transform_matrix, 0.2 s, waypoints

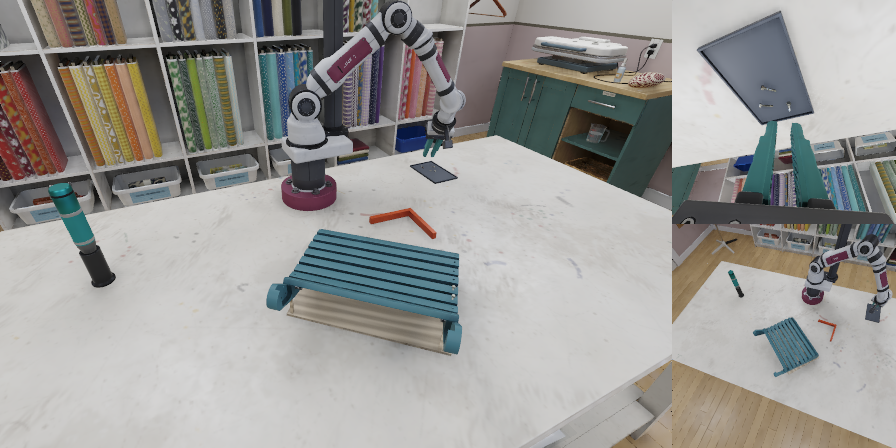R 3 443 71, -48 18 -86, -43 -90 5, 15. Camera 926 -336 564, -75 35 -56, 42 91 0
matrix: 0.767 -0.426 -0.480 0.003 -0.388 -0.904 0.181 0.443 -0.511 0.048 -0.858 0.071; gripper: 0.015

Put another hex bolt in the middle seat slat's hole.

matrix: 0.818 -0.315 -0.481 -0.013 -0.276 -0.949 0.151 0.440 -0.504 0.009 -0.863 0.059
